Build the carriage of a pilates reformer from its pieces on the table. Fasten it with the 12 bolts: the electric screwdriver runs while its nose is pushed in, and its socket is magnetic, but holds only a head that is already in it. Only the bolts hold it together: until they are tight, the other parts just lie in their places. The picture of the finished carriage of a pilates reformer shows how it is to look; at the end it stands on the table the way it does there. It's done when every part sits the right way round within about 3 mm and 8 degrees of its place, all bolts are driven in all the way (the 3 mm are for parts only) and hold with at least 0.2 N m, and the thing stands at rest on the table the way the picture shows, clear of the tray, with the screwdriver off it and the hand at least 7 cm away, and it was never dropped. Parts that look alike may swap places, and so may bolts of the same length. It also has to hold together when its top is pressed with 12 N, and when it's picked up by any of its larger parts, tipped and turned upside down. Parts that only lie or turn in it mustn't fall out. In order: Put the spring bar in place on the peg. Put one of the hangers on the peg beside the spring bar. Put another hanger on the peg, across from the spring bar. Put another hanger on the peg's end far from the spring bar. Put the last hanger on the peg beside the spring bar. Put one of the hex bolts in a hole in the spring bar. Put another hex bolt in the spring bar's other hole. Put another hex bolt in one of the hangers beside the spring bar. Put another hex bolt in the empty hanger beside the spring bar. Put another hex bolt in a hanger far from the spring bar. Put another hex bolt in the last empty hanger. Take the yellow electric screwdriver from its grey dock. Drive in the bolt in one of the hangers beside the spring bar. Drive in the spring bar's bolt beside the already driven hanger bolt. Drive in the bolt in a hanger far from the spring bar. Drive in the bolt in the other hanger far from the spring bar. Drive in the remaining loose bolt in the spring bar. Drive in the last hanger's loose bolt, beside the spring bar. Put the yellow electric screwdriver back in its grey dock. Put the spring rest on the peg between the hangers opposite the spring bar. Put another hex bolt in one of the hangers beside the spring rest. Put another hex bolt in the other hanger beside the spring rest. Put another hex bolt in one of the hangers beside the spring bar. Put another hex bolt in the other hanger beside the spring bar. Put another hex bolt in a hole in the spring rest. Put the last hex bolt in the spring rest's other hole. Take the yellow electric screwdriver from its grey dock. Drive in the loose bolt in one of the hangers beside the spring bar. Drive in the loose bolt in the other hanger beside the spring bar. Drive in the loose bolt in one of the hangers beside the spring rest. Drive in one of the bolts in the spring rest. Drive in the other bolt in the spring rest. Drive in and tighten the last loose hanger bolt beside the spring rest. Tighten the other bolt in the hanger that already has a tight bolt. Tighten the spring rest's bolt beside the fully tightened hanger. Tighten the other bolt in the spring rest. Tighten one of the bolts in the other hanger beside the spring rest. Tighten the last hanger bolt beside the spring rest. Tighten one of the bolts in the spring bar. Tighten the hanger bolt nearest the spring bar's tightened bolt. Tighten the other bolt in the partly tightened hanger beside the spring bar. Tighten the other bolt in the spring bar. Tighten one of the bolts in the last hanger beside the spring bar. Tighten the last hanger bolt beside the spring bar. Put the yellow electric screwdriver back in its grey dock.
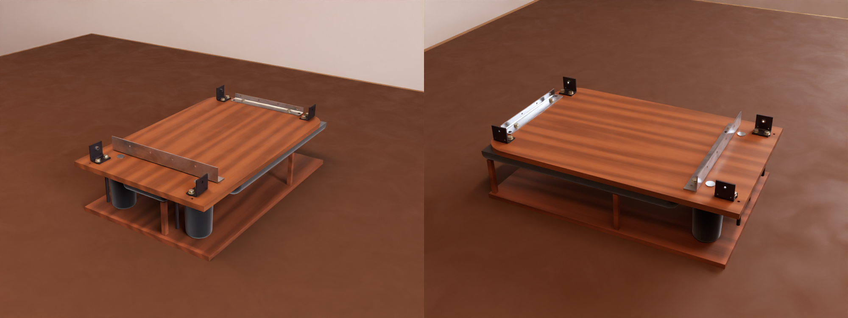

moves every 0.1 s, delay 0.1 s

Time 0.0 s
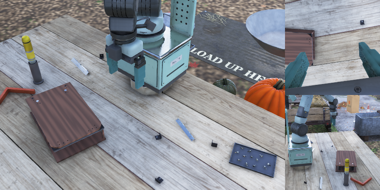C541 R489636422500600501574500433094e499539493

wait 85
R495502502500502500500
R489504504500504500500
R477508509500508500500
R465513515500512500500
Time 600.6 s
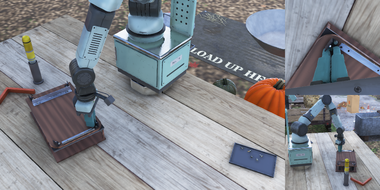C541 R453700437501600500481500402006e488569456

R500501501
hold
hold
hold
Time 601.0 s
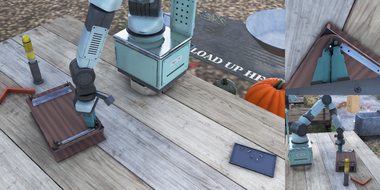C541 R454700437500600500481500402006e487569456

R499501500
hold
hold
R499501500500500500500
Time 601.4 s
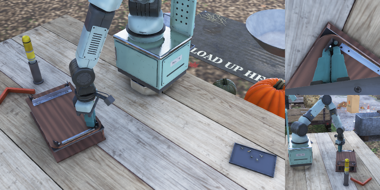C541 R454700437501600500481500402006e487569456

hold
Re491498504
hold
hold
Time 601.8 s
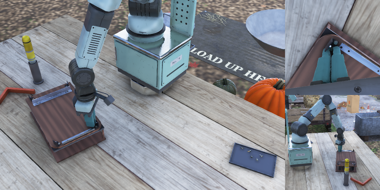C541 R454700437501600500482501402006e486569457

hold
hold
hold
R500500500
hold
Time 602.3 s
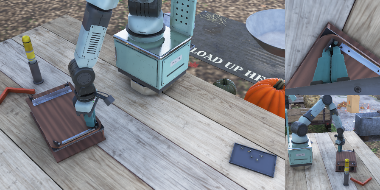C541 R454700437501600500482500402006e485569457

hold
hold
R500501501
hold
R499501501
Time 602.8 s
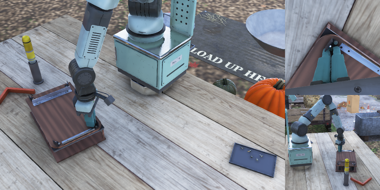C541 R454700437501600500481500402006e485569457

hold
hold
R500501500
hold
hold
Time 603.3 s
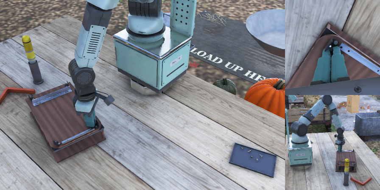C541 R454700437501600500481500402006e485569457

hold
Re494499503
hold
hold
hold
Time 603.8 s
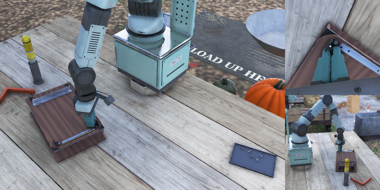C541 R454700437501600500481500402006e484568458

R500501500500500500514
R499501500500500500510
hold
R500500500
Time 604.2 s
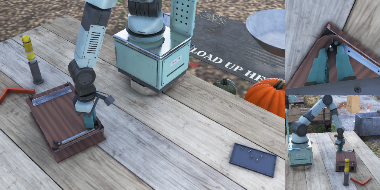C541 R453701438501600500481500402020e483568458

hold
R500498500
R498496500
R495493501
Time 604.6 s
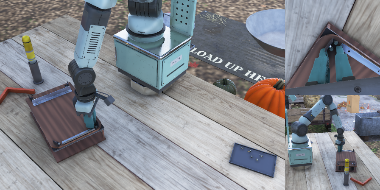C541 R453700438501600500481500402016e483568458

R493490501
R493489501
R494491501
hold
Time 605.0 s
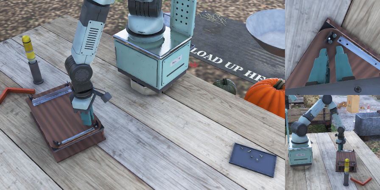C541 R451697438501600500481500402016e484566460

hold
R500500500
hold
Re497499502
hold
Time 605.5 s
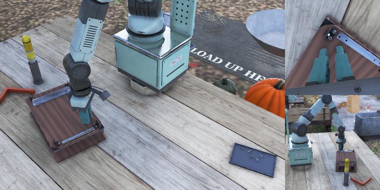C541 R450696438501600500481500402016e484565460

hold
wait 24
R500498500
R501496500500499500500
R505490500500495500500
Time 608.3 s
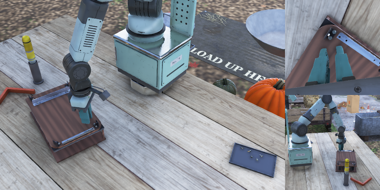C541 R450695438501600500481500402016e483565461

R512482499500488500500
R520475497500479500500
R529472495500470500500
R538474493500463500497
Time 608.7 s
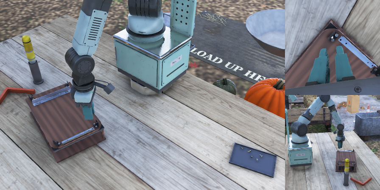C541 R455689438501600500497500400016e487560465

R545480493500460500507
R549487493501460500500
R552491492500460500500
R552494491500460500500
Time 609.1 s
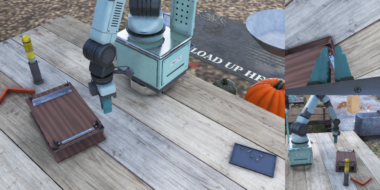C541 R472680435500600501550500413013e496552471

R554495491500460500500
R554497492500460500500
R552498492500460500500
R553499491500460500500
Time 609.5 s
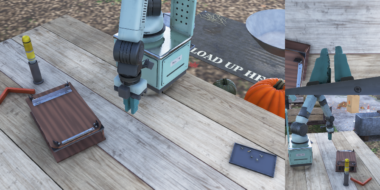C541 R494678431500600501589501454013e504550474

R554499491501460499500
R554499491501460499500
R551499491500460500500
R550499491499460500500
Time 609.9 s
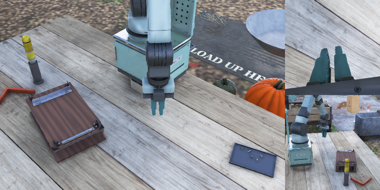C541 R515678428500600501600500509013e511551473

R551500492500460500500
R550501493500461500500
R552502493500460499500
R552502493500460499500
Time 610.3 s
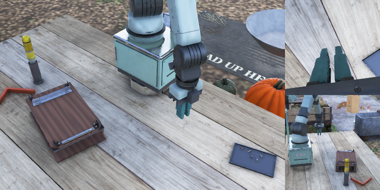C541 R536678425499600501579500561013e518554471

R551502491500461500500
R553503490500460500500
R552503489500459500500
R552503489500460500500
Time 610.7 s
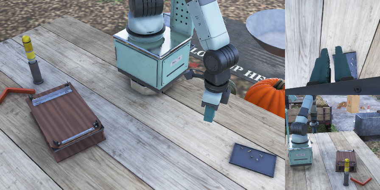C541 R557678422499600501533500594013e524560465

R553503490500460499500
R550506491500461499500
R548510492500460499500e522528487
R543519493499460500500
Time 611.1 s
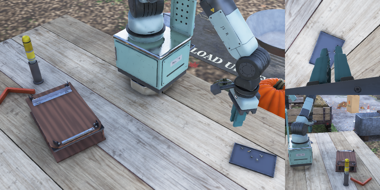C541 R578680418499600501477499597013e530570459

R535530494499460500500
R525541495500460500500
R520547497500460499500
R516547498499462499500
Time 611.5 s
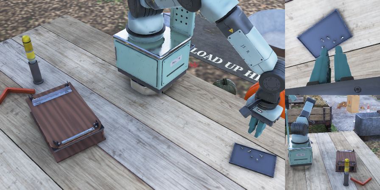C541 R593691415499600501428499569013e539585453

R515546498499464499500
R512538498500472500500
R507528499500481500500
R504515499499490500500
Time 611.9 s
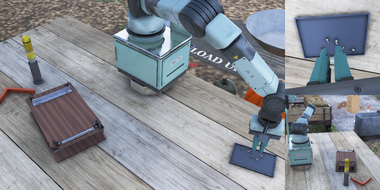C541 R599709414499600500404499527013e543602448

hold
hold
hold
hold
